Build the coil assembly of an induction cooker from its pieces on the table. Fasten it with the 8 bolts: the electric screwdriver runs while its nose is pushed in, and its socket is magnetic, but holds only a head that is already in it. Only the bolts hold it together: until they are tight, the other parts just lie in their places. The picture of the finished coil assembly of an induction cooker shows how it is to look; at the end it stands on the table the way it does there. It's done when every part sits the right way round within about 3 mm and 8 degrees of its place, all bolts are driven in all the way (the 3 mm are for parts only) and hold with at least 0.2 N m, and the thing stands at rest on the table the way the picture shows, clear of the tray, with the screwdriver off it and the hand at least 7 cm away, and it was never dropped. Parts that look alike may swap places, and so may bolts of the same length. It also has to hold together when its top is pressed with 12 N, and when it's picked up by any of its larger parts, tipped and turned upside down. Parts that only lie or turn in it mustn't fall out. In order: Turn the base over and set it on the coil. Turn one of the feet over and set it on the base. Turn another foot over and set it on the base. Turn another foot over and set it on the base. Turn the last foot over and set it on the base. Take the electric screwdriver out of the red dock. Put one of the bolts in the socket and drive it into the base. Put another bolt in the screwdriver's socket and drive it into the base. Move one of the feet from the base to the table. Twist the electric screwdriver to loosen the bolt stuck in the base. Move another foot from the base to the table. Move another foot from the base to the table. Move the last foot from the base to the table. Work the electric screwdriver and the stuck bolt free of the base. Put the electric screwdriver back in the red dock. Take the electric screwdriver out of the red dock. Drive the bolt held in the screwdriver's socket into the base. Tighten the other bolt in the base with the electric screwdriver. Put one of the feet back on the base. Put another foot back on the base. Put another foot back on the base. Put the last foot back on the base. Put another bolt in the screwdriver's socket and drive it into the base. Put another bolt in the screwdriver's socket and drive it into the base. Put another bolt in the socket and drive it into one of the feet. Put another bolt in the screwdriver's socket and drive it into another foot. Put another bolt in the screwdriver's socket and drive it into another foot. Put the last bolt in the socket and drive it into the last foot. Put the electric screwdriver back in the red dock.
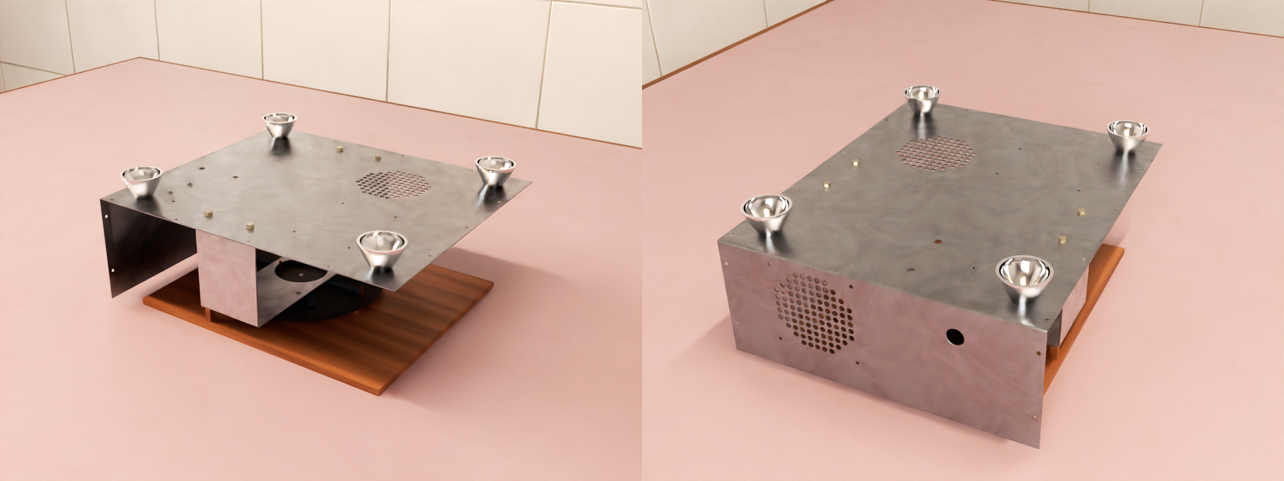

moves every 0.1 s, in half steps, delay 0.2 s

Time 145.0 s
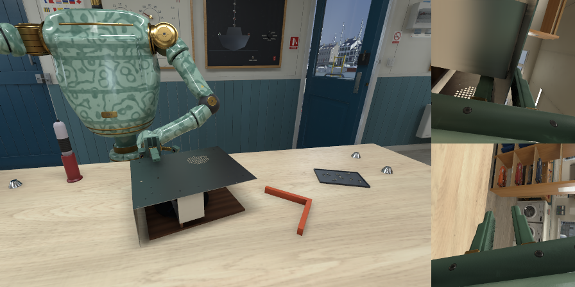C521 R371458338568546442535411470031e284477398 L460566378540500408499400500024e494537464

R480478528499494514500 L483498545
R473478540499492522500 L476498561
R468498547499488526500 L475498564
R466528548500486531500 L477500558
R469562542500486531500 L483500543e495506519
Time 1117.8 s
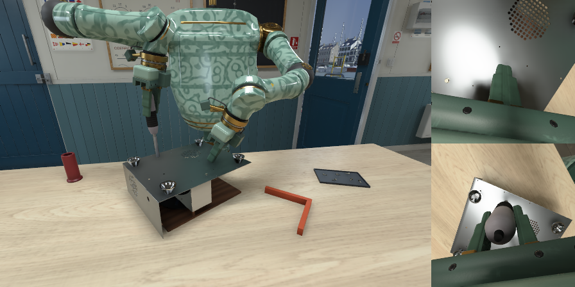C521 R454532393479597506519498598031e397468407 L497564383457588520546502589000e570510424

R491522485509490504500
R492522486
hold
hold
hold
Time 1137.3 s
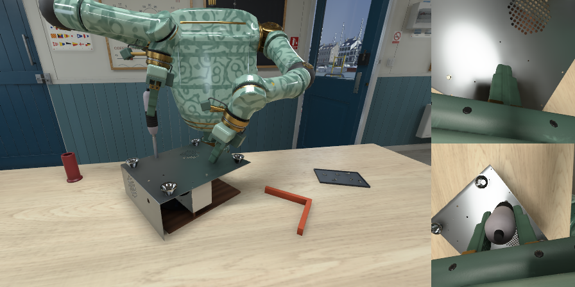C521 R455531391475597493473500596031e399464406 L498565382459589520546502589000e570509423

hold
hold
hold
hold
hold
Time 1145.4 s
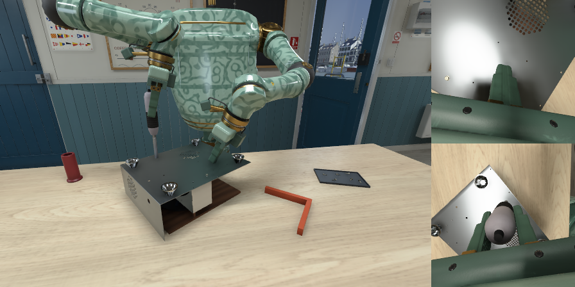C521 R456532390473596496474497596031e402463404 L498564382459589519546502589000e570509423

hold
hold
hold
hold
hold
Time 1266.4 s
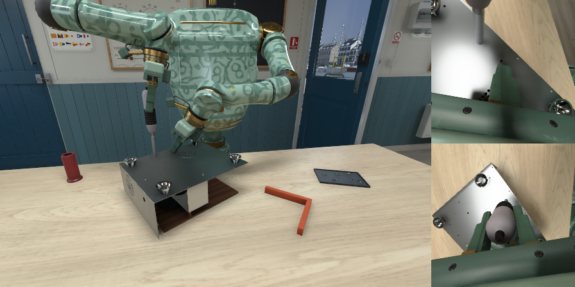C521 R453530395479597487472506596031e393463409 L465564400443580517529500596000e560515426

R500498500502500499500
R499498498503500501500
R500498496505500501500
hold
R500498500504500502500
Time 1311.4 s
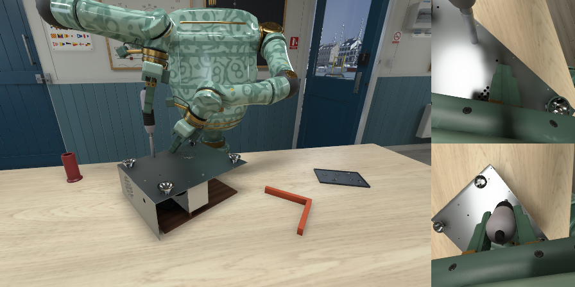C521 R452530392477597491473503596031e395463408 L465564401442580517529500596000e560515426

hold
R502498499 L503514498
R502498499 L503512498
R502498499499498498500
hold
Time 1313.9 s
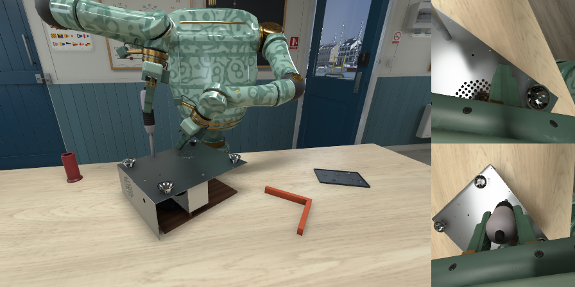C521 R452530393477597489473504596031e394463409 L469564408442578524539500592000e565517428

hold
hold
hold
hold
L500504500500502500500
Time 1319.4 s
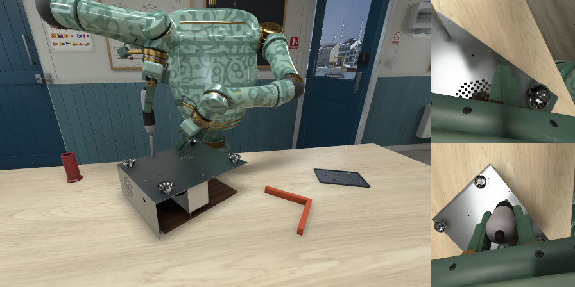C521 R452530393477597489473505596031e394463409 L469564408441576526540500592000e565518428

hold
hold
hold
hold
hold
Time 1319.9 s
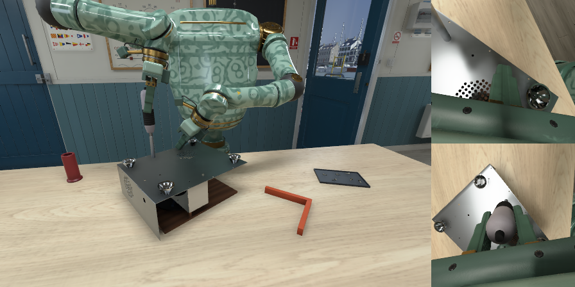C521 R452530393477597489473505596031e394463409 L469564408441576526540500592000e565518428

hold
hold
hold
hold
hold
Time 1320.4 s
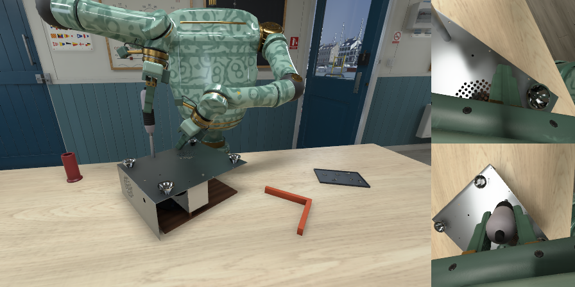C521 R452530393477597489473504596031e394463409 L469564408441576526540500592000e565518428

hold
hold
hold
hold
hold
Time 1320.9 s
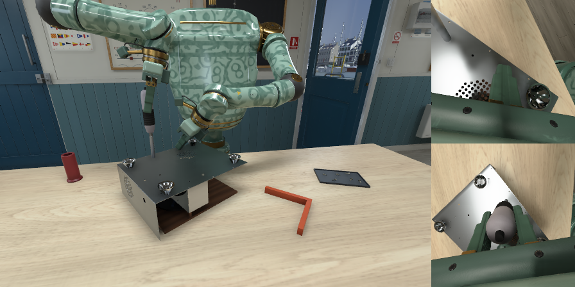C521 R452530393477597489473505596031e394463409 L469564408441576526540500592000e565518428

hold
R502498496502500499500
R502498496503500501500
R502498496503500501500
R501498495504500500500
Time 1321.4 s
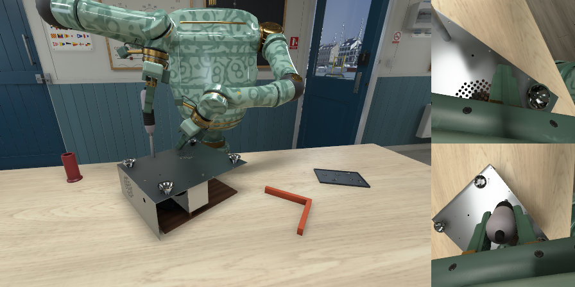C521 R452530393477597490473504596031e395462408 L469564408441576526540500592000e565518428

R503498493505500501500
hold
hold
hold
hold
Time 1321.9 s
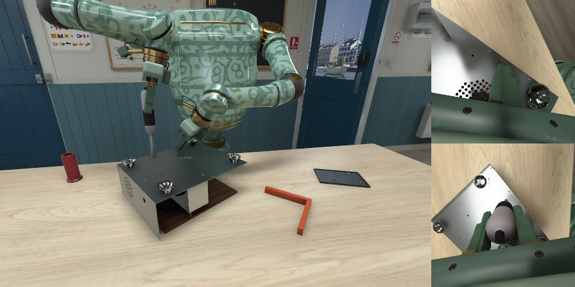C521 R453530392476597491473502596031e396462408 L469564408441577526540500592000e565518428

hold
hold
hold
hold
hold
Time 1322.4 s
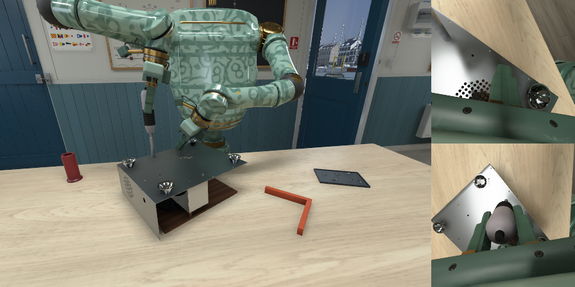C521 R453530392476597491473502596031e396462408 L469564408441577525540500592000e565518428

hold
hold
R501500495504498500500
R501502495505498501500
R500506493505500501500
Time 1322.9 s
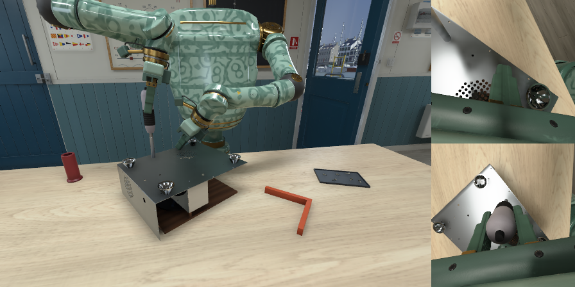C521 R453530392476597492472501596031e396462408 L469564408441577525540500592000e565518428

R499510491507500500500
R501512490508500502500
hold
R500510493507502503500
R500510493507502500500
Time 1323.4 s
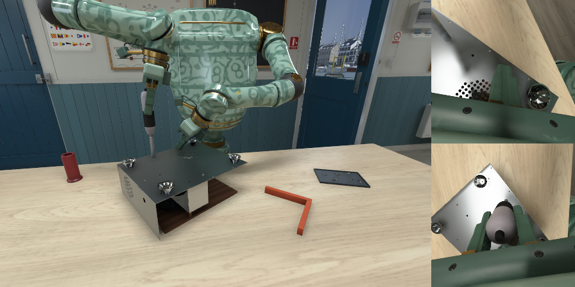C521 R453531391475597493472499596031e397462407 L469564408441577525539500592000e565518428

hold
hold
hold
hold
hold
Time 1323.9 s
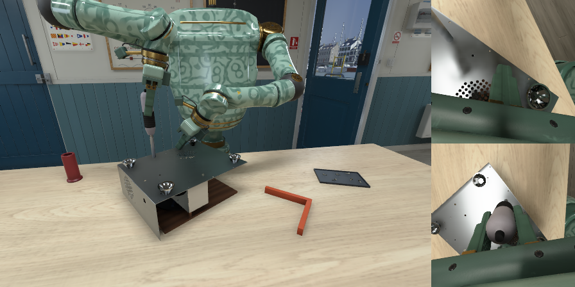C521 R453531391476597497472496596031e397463407 L469564408441577525540500592000e565518428

hold
hold
hold
hold
R500508496499500503500
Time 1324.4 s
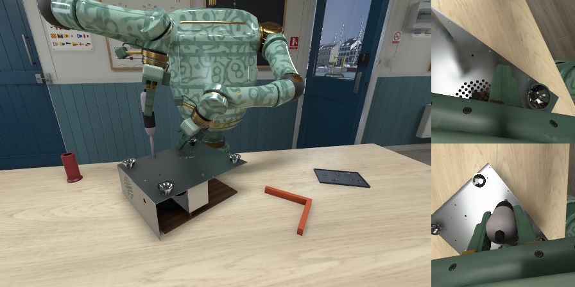C521 R453531390476597498473496596031e397463407 L469564408441577526540500592000e565518428

R500508493502500503500
R502510492
R502512492502498503500
R501512490505498504500
R499514491
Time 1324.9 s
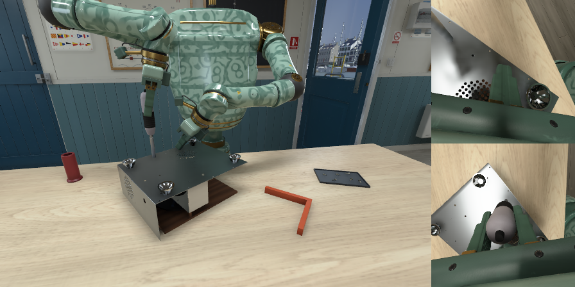C521 R453531389476597500473493596031e398463406 L469564408441577525539500592000e565518428

hold
hold
hold
hold
hold
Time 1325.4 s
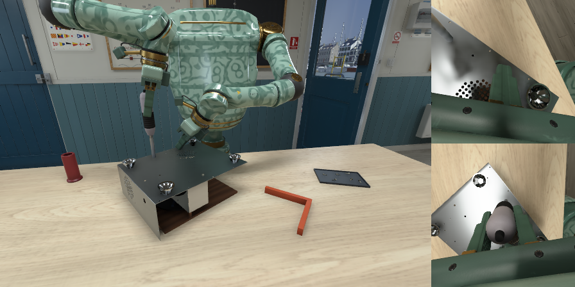C521 R453531389476597501473492596031e398463406 L469564408441577525539500592000e565518428

hold
hold
hold
hold
R499514491502500503500
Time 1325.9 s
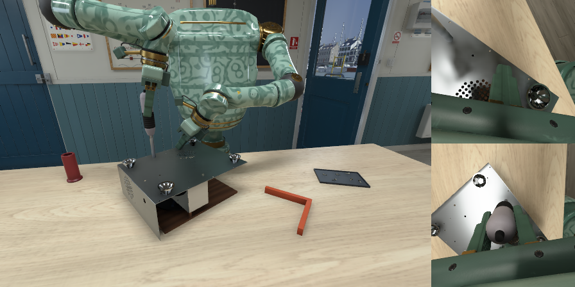C521 R453531389475597501473492596031e398463406 L469564408441577525539500592000e565518428

R501514490505500504500
R501514490505498504500
R499516491505498504500
R499516491507498503500
R501516490
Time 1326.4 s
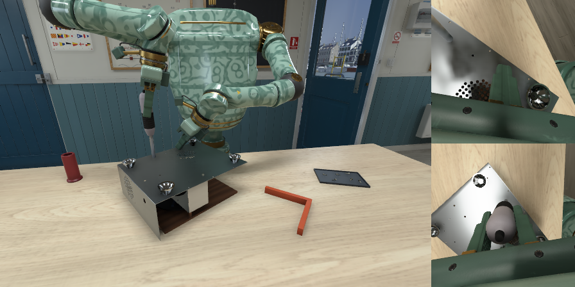C521 R453531388476597503473490596031e398463406 L469564408441577525539500592000e565518428

R502516492507500503500
hold
hold
hold
hold
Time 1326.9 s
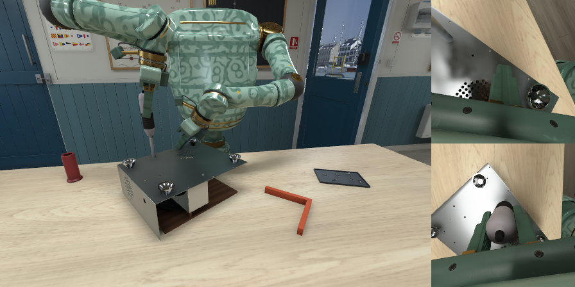C521 R453531388476597505473489596031e399463406 L469564408441577525539500592000e565518428

hold
hold
hold
hold
hold
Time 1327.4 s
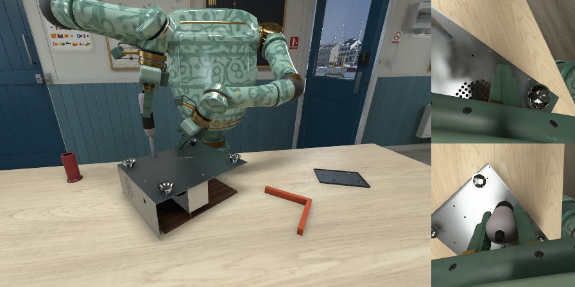C521 R453531388476597505473489596031e399463406 L469564408441577525539500592000e565518428

R502516492
R503516489507498503500
R502516487508498505500
R502516487508498505500
R502514487
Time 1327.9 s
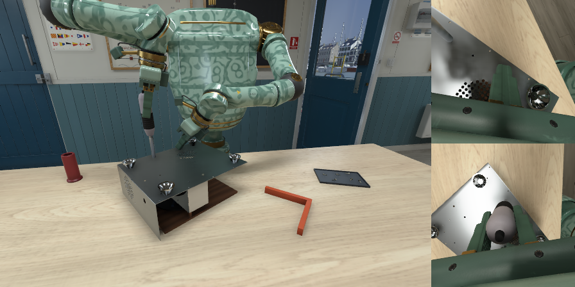C521 R453531387476597506473487596031e399463405 L469564408441577525539500592000e565518428

R502514487508498505500
hold
hold
hold
hold
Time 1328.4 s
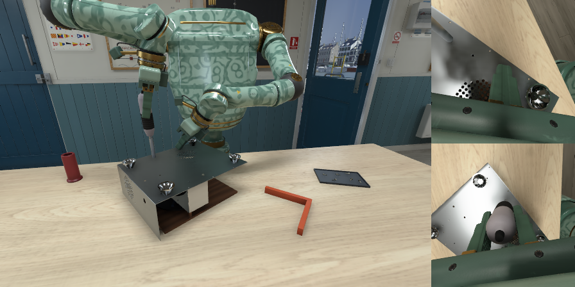C521 R453531387476597507474487596031e399463405 L469564408441577525539501592000e565518428

hold
hold
hold
hold
hold
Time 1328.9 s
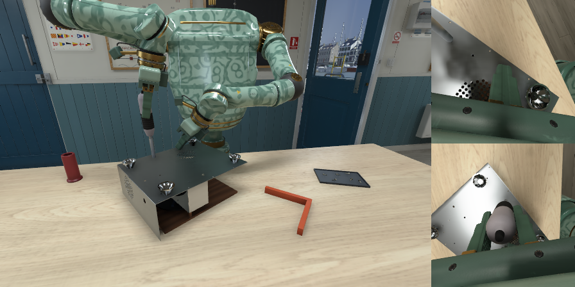C521 R453531387476597507474487596031e399463405 L469564408441577525539501592000e565518428

R503514486
R502514485508496505500
hold
R501516483507498503500
R501516483508498502500
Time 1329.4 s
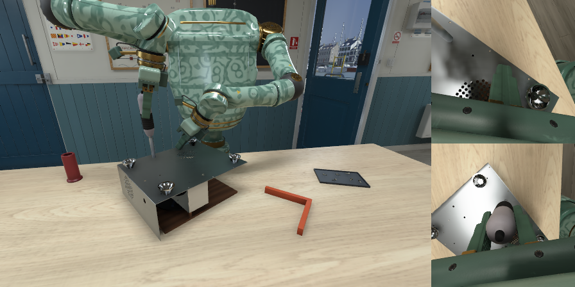C521 R453531387476597508473486595031e399463405 L469564408441577525539501592000e565518428

hold
hold
hold
hold
hold
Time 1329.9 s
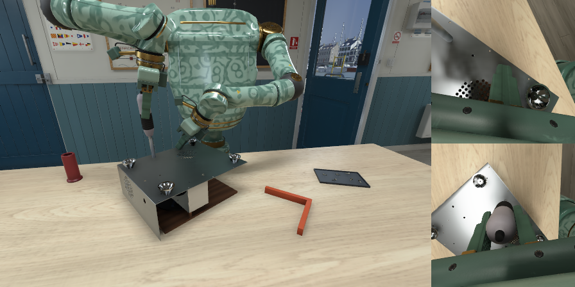C521 R453531386477597508473485595031e399463405 L469564408441577524539501592000e565518428

hold
hold
hold
hold
hold
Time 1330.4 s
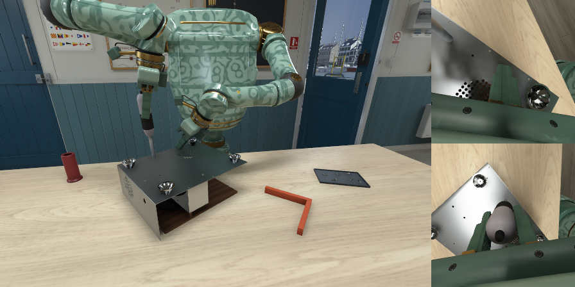C521 R453531386477597508473485595031e399463405 L469564408441577524539501592000e565518428

R502516485
hold
hold
hold
hold
